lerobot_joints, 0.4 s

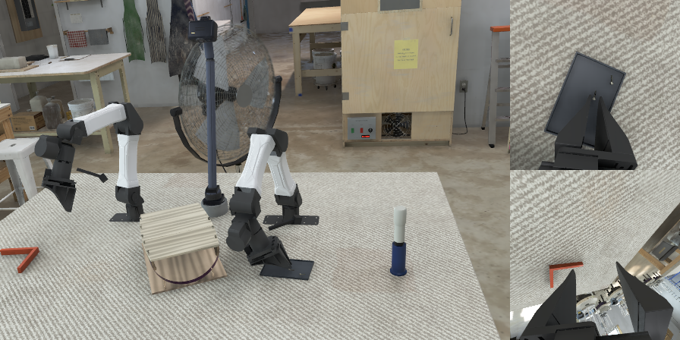R joints -21 -14 106 56 87 36, 351 -375 186, 51 -13 -85, 74 58 35, 69. L joints 13 24 104 59 113 -70, 388 332 28, -4 40 -91, 100 10 0, 14. Camera 1658 535 852, -91 -20 -37, -18 98 -8
{"right_j1.pos": -21.4, "right_j2.pos": -14.2, "right_j3.pos": 106.4, "right_j4.pos": 56.5, "right_j5.pos": 86.5, "right_j6.pos": 35.9, "right_grip.pos": 92, "left_j1.pos": 12.7, "left_j2.pos": 24.4, "left_j3.pos": 104.3, "left_j4.pos": 59.3, "left_j5.pos": 112.6, "left_j6.pos": -70.0, "left_grip.pos": 19}

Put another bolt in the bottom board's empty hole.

{"right_j1.pos": -21.4, "right_j2.pos": -14.2, "right_j3.pos": 106.4, "right_j4.pos": 56.5, "right_j5.pos": 86.5, "right_j6.pos": 35.9, "right_grip.pos": 92, "left_j1.pos": 13.0, "left_j2.pos": 24.2, "left_j3.pos": 107.3, "left_j4.pos": 55.8, "left_j5.pos": 112.9, "left_j6.pos": -72.4, "left_grip.pos": 19}
